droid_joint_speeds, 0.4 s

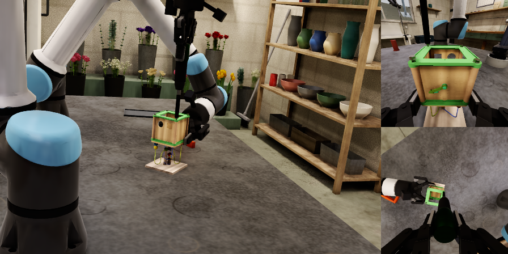R joints 31 -3 96 90 90 -119, 382 -71 324, -4 -3 -100, -51 -86 5, 34. L joints 14 33 104 76 32 25, 398 -10 82, -66 -70 -26, -73 68 1, 74. Camera 67 -1169 439, 30 92 -26, 95 -28 10

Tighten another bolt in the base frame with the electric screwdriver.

[0.00, 0.00, 0.01, 0.01, 0.00, 0.00, 0.70, 0.00, 0.00, 0.00, 0.00, 0.00, 0.00, 0.24]
